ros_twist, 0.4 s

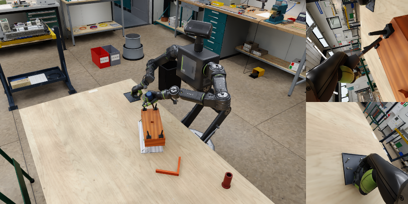R 391 -278 -1, 3 -2 -100, 77 -64 3, 0, tips 18 39 105, 19 52 108, 6 44 65, -10 42 58, -22 40 53. L 542 105 211, 87 -1 -49, -3 100 -6, 0, tips 16 -43 124, 17 -53 123, 6 -42 79, -10 -38 75, -23 -36 73. Base. Camera 1193 1204 1103, -45 -69 -56, -84 54 2

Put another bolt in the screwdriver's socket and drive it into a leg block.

right_twist: {linear: {x: 0.001, y: 0.000, z: 0.001}, angular: {x: 0.00, y: 0.00, z: 0.00}}
right_gripper: {position: 0.000}
right_thumb: {thumb_x: 0.000, thumb_y: 0.000, thumb_z: 0.000}
right_index: {index_x: 0.000, index_y: 0.000, index_z: 0.000}
right_middle: {middle_x: 0.000, middle_y: 0.000, middle_z: 0.000}
right_ring: {ring_x: 0.000, ring_y: 0.000, ring_z: 0.000}
right_little: {little_x: 0.000, little_y: 0.000, little_z: 0.000}
left_twist: {linear: {x: 0.000, y: 0.000, z: 0.000}, angular: {x: 0.00, y: 0.00, z: 0.00}}
left_gripper: {position: 0.000}
left_thumb: {thumb_x: 0.000, thumb_y: 0.000, thumb_z: 0.000}
left_index: {index_x: 0.000, index_y: 0.000, index_z: 0.000}
left_middle: {middle_x: 0.000, middle_y: 0.000, middle_z: 0.000}
left_ring: {ring_x: 0.000, ring_y: 0.000, ring_z: 0.000}
left_little: {little_x: 0.000, little_y: 0.000, little_z: 0.000}
cmd_vel: {linear: {x: 0.000, y: 0.000}, angular: {z: 0.000}}
